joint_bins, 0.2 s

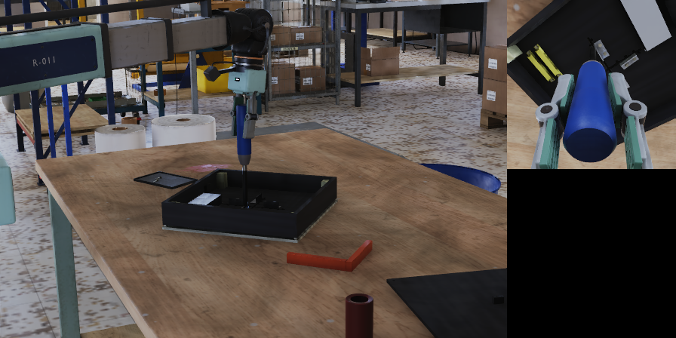R joints -24 92 135 135 0 -100 9, 688 282 211, -13 -4 -99, -25 97 -1, 31. Torso joints 685. Base. Camera 16 -1396 583, 37 90 -25, 92 -39 -2

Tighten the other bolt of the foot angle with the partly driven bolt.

125 128 127 127 128 128 131 57 128 128 128 128
